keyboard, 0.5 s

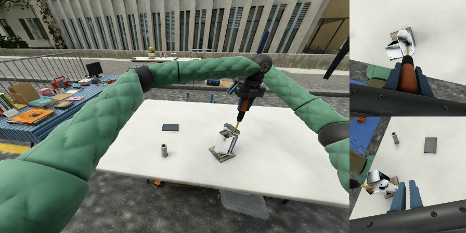R 356 297 717, -59 79 -18, -29 0 96, 10. L 355 308 525, 1 100 0, 99 -1 -11, 29. Base. Camera 673, 0 56 83, 100 1 0

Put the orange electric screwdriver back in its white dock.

L> f1 x29
